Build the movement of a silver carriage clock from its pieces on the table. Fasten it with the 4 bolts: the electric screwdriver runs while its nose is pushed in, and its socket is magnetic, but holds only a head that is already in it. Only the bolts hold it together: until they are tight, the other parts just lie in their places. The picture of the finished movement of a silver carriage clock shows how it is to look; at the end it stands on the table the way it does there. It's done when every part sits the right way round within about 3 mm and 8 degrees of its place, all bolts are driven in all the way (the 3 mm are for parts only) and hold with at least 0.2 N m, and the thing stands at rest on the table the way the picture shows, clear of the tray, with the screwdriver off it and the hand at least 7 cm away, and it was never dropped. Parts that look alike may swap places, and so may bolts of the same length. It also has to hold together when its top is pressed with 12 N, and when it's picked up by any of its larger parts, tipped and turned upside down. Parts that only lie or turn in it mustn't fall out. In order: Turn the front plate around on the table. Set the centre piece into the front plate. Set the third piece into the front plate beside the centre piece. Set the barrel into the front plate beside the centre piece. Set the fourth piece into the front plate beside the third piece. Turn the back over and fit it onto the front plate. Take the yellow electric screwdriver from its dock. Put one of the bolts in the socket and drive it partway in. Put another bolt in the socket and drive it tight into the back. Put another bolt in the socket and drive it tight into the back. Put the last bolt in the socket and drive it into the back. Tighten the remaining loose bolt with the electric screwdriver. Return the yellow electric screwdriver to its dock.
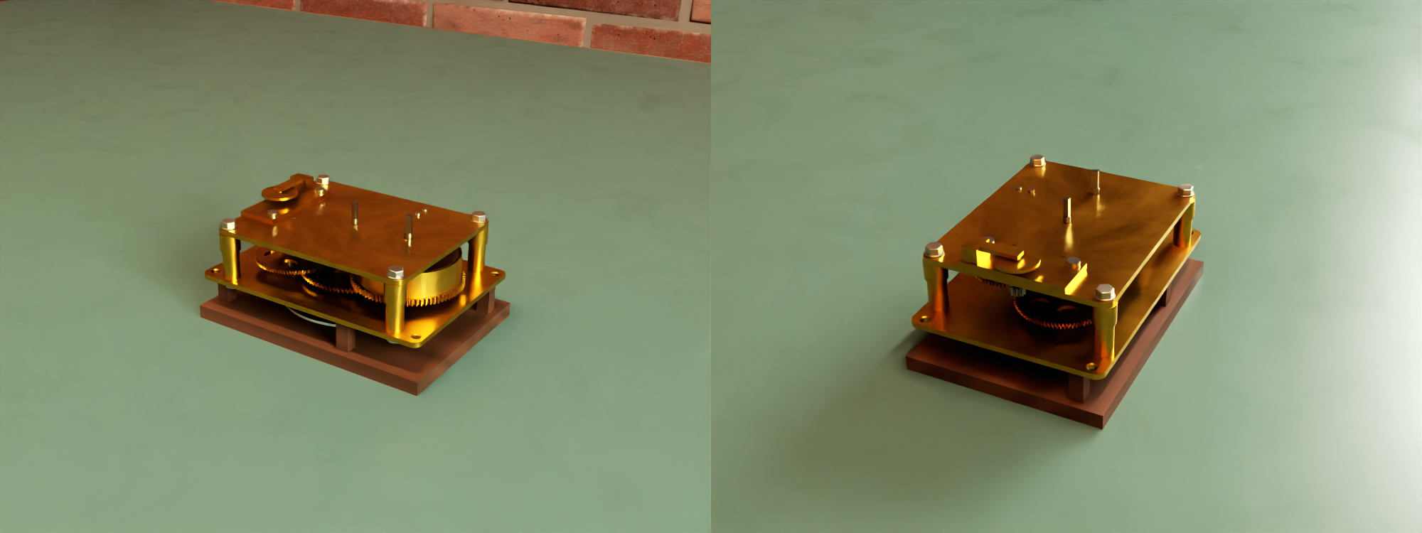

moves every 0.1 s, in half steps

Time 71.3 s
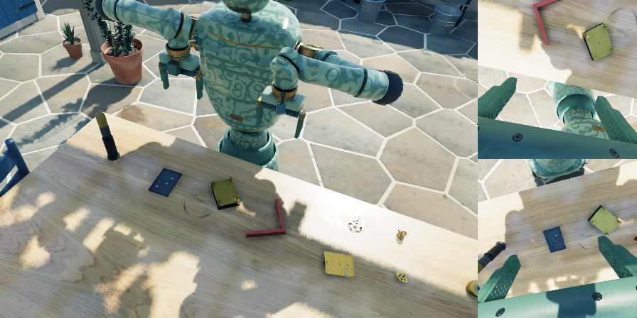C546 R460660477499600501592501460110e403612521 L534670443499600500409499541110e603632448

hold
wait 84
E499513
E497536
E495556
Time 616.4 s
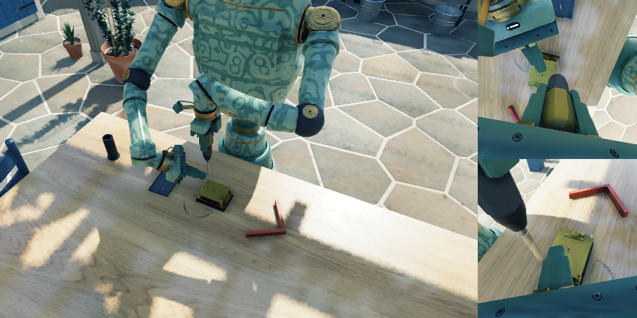C546 R476717439583556508514494401000e416667503 L478692447499600501541500591031e548644426

R464478508465474505500
R473494512454466505500
R477504513450462507500
R480508514449458508500
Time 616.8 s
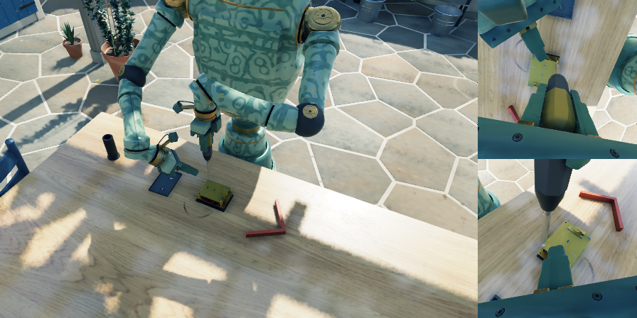C546 R470716442577563508539463415000e412667506 L478693447499600501541500591031e548644426

R480508514449458508500
R480506514449456508500
R478508514451456509514
R478508514453454508506
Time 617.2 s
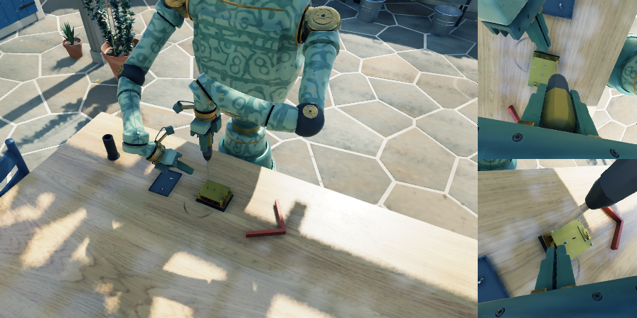C546 R465718445571570507564441451014e410668510 L478692447499600501541500591031e548644426

R478506514453452508500
R478506514454452510500
R478506514456452509505
R480508514458450508500
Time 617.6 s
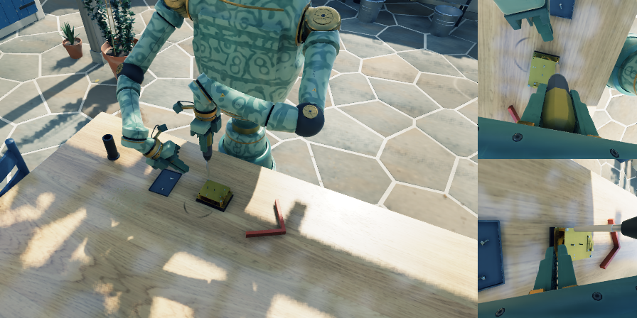C546 R460720448564577506577436498004e408669513 L478692447499600501541500591031e548644426

R479508512458448510500
R477506513460448509500
R476506515460446509500
R478506514462446508500
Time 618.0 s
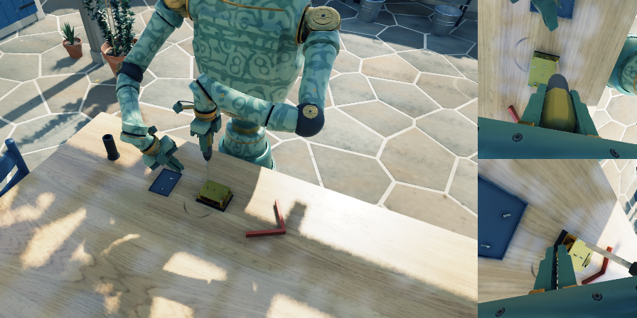C546 R455722451556583506572448545004e407669516 L478692447499600501541500591031e548644426

R478506514463444510500
R478508514465444509500
R478506514467444509504
R478506514467442510500
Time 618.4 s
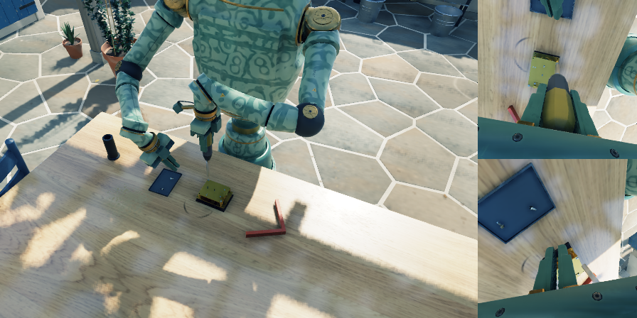C546 R449723454548588505548469582006e406670519 L478693447499600501541500591031e548644426

R477506513467440510500
R477508513471442509500
R478508514474442510500
R480510514475444509500
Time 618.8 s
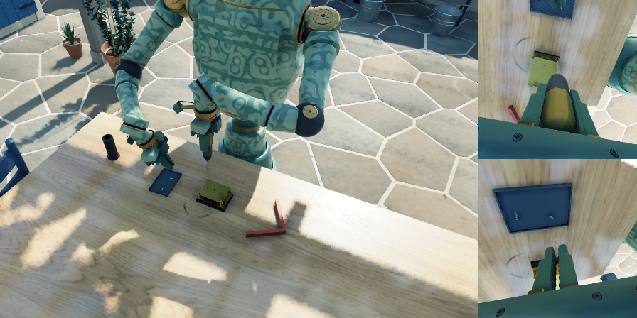C546 R444725456539592505510491599006e404670522 L478693447499600501541500591031e548644426

R485516511477450508500
R491526509484462507500
R497536508491476504500
R504542505496490502500
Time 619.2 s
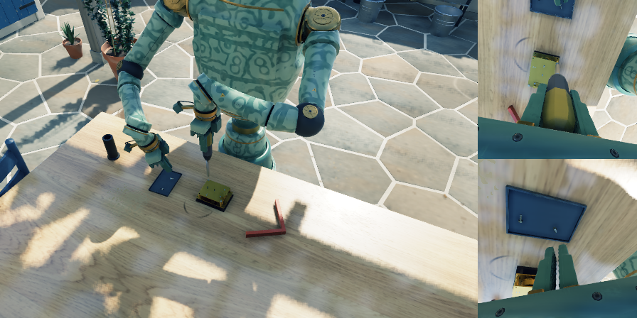C546 R442732457535594504485501599006e405671524 L478692447499600501541500591031e548644426

R507542501e525520502
R507532501
R505520502
hold
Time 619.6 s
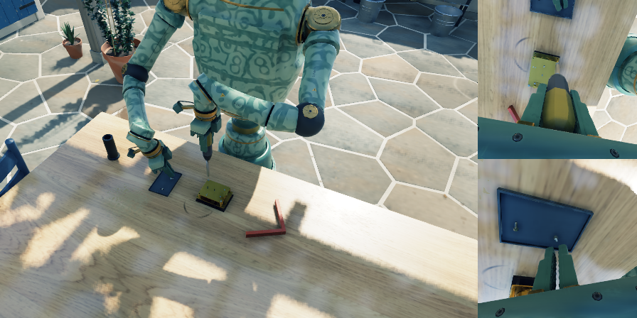C546 R444738458534594504485501599006e409674524 L478692447499600501541500591031e548644426

hold
R500500500
hold
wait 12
R501498502500498500500
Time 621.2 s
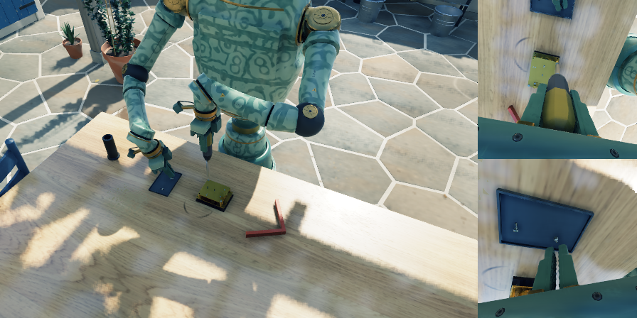C546 R444738457534594504485501599006e409675524 L478693447499600501541500591031e548644426

hold
hold
hold
R500500500
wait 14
R501500502
R503504501500502500500
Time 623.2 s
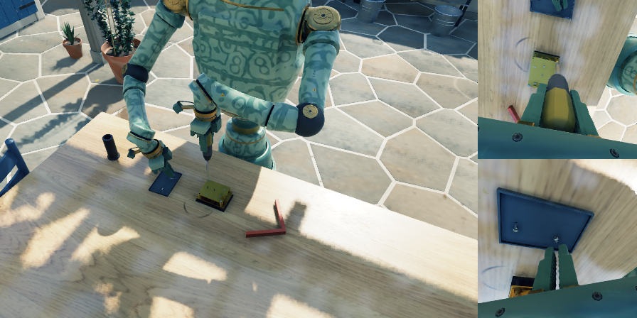C546 R444738457534594504484501599006e410675524 L478693447499600501541500591031e548644426

R505510502500504500500
R508516503500506500500
R508518503498506501500
R507516501
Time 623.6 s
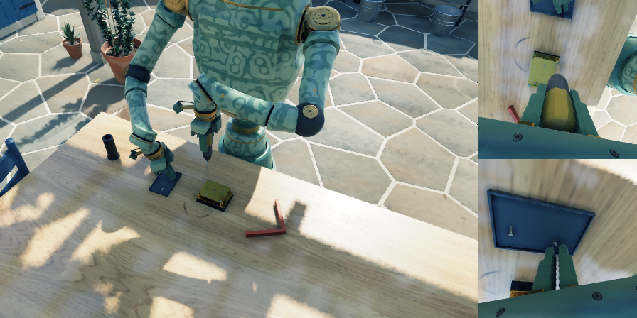C546 R445741458534594503488501599006e411676525 L478693447499600501541500591031e548644426

R505510502500502500500
R503506501
R503504501
hold
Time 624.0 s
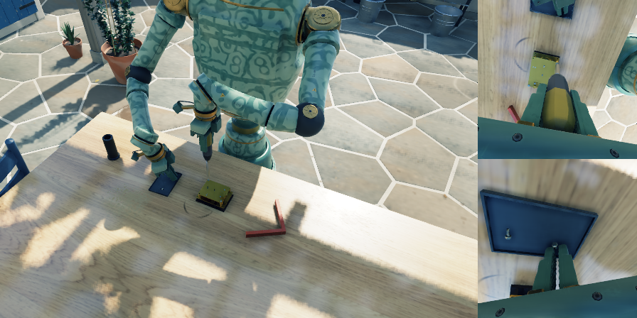C546 R445743458534594503489501599006e412677525 L478693447499600501541500591031e548644426

hold
R498500501500500500494
hold
hold
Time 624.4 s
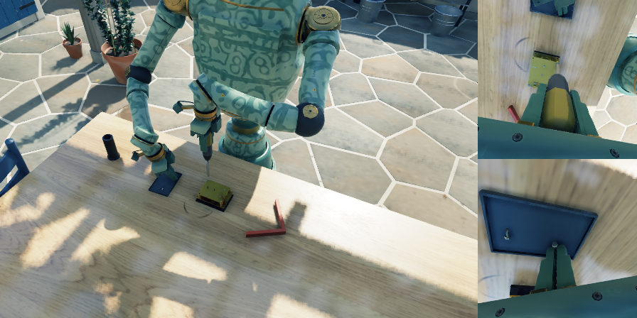C546 R446743458535594503489501599002e412677525 L478692447499600501541500591031e548644426

hold
hold
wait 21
R501498502
R501492502
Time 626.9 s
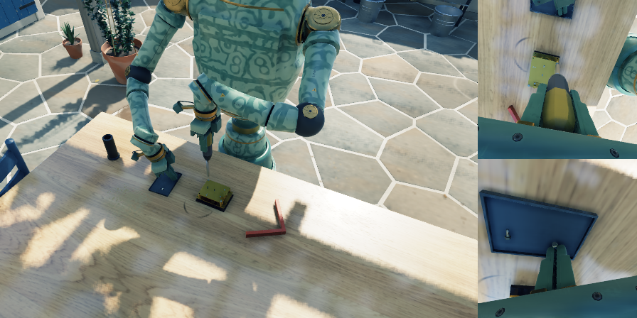C546 R445743458534594503489501599002e412677525 L478693447499600501541500591031e548644426

R500480500
R502460499
R502446499502506499500
R502448499504522494500
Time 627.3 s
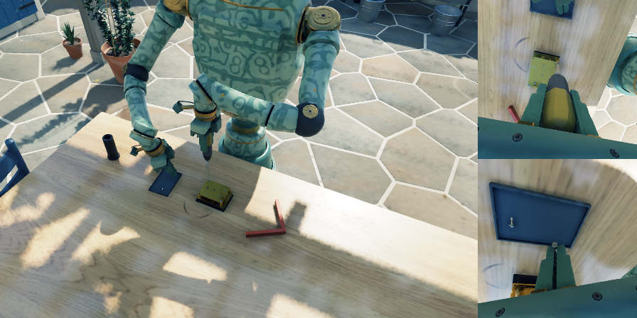C546 R446736458534594502491501600002e409674525 L478692447499600501541500591031e548644426

R504458498506540489500
R505470498510554484500
R507478497511560482500
R507480497513562481500
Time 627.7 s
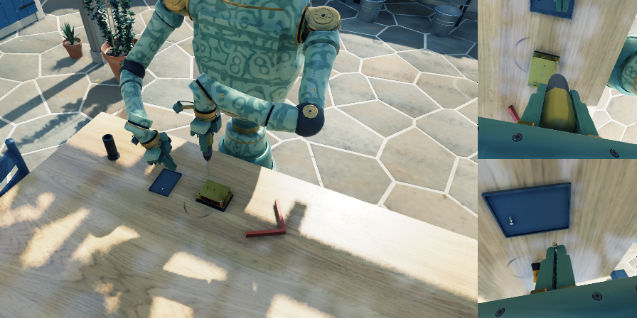C546 R447729458543590494526494596002e406673529 L478693447499600501541500591031e548644426

R507480497514560478500
R505480498518560477500e500508529
R505482498519558474500
R505482498521556473500
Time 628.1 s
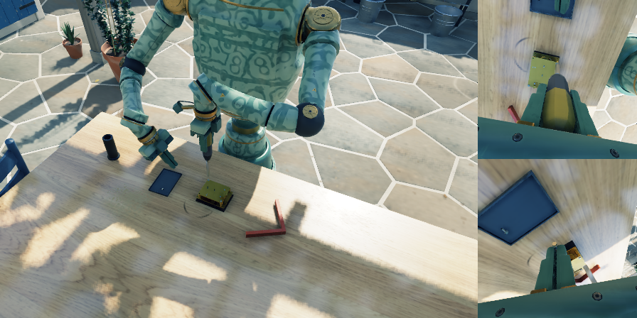C546 R448725457553583484562475574002e405675535 L478693447499600501541500591031e548644426

R505482496521556473500
R504484498523554472500
R504486498526552471500
R505488498529552472500
